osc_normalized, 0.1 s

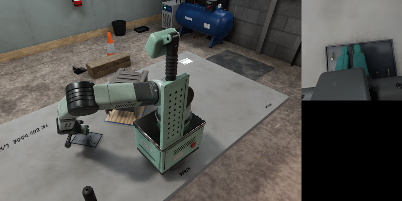R 384 268 798, 40 -45 -80, -74 -67 0, 11. Camera -491 473 1644, 63 -48 -61, -62 -79 -2

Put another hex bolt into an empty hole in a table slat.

[-0.006, 0.003, -0.021, -0.073, -0.063, -0.004, 0.77]
